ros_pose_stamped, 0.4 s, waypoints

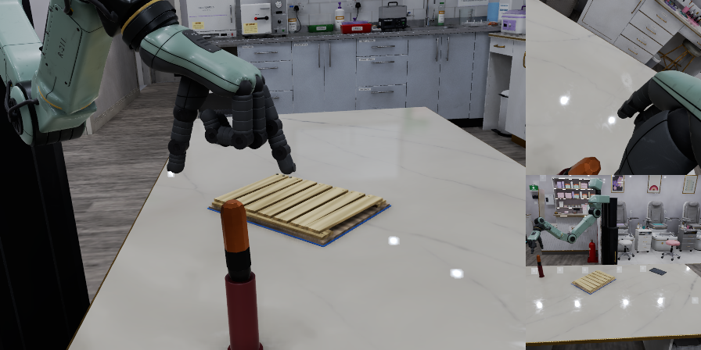R 756 176 266, 1 2 -100, 71 70 2, 83, tips 19 -13 147, 20 125 148, 8 52 90, -13 48 80. Base. Camera 1287 -96 445, -82 48 -32, 52 85 -5
pose: {position: {x: 0.7558, y: 0.1755, z: 0.2662}, orientation: {x: 0.386, y: 0.923, z: 0.010, w: 0.001}}
gripper: {position: 0.0829}
thumb: {thumb_x: 0.0193, thumb_y: -0.0134, thumb_z: 0.1472}
index: {index_x: 0.0198, index_y: 0.1250, index_z: 0.1484}
middle: {middle_x: 0.0079, middle_y: 0.0521, middle_z: 0.0901}
ring: {ring_x: -0.0134, ring_y: 0.0482, ring_z: 0.0799}
base: {forward: 0.0000, left: 0.0000, turn_left: 0.000}

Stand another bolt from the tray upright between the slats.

pose: {position: {x: 0.7483, y: 0.1919, z: 0.2662}, orientation: {x: 0.383, y: 0.924, z: 0.004, w: 0.001}}
gripper: {position: 0.0825}
thumb: {thumb_x: 0.0194, thumb_y: -0.0134, thumb_z: 0.1472}
index: {index_x: 0.0193, index_y: 0.1248, index_z: 0.1486}
middle: {middle_x: 0.0080, middle_y: 0.0521, middle_z: 0.0900}
ring: {ring_x: -0.0139, ring_y: 0.0484, ring_z: 0.0790}
base: {forward: -0.0022, left: 0.0000, turn_left: 0.035}
